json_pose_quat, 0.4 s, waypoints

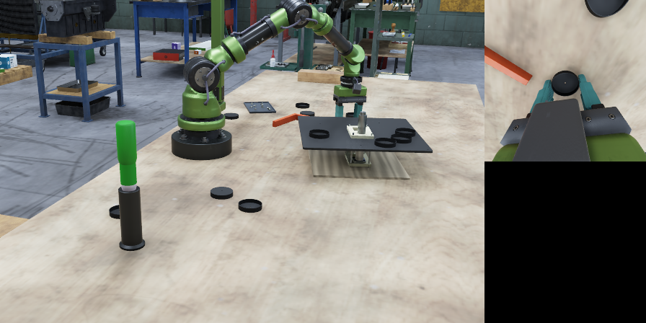R 357 392 13, 0 0 -100, 86 50 0, 52. Camera 563 -1418 504, -28 90 -33, 95 30 1
{"arm": {"position": [0.357, 0.392, 0.013], "rotation": [0.001, 0.498, 0.867, -0.001], "gripper": 0.052}}

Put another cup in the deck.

{"arm": {"position": [0.356, 0.392, 0.017], "gripper": 0.041}}
